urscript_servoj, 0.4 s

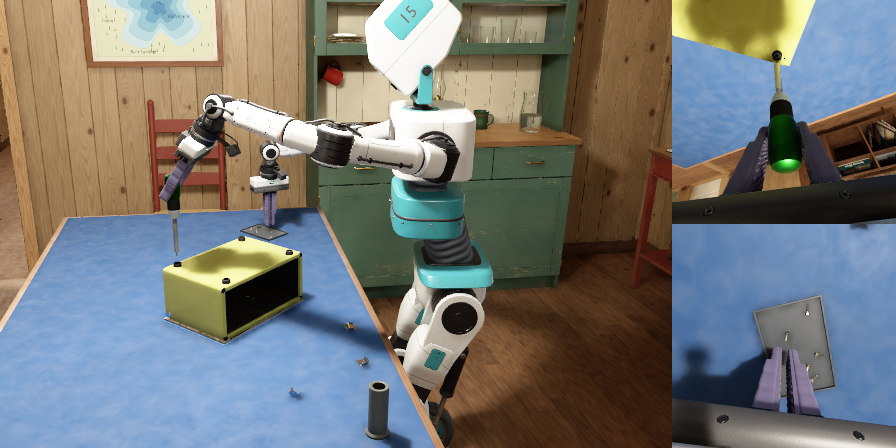R joints 60 51 -65 69 70 -84 76, 536 -423 41, 2 -4 -100, 88 48 0, 8. L joints 105 35 -93 64 87 -70 22, 710 250 343, 54 -9 -84, 16 99 0, 38. Torso joints 367. Base. Camera 288 1880 829, 0 -95 -33, -100 -1 1
servoj([1.0476, 0.8855, -1.1292, 1.2015, 1.2147, -1.4623, 1.3344]) # right
rq_move(239) # right
servoj([1.8370, 0.6076, -1.6185, 1.1187, 1.5199, -1.2251, 0.3756]) # left
rq_move(180) # left
set_torso([0.367])
set_base([0.000, 0.000, 0.0000])

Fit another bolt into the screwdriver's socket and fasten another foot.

servoj([1.0473, 0.8862, -1.1290, 1.2026, 1.2148, -1.4622, 1.3347]) # right
rq_move(237) # right
servoj([1.8146, 0.6245, -1.6206, 1.1464, 1.5039, -1.2034, 0.3894]) # left
rq_move(254) # left
set_base([0.000, 0.000, 0.0004])
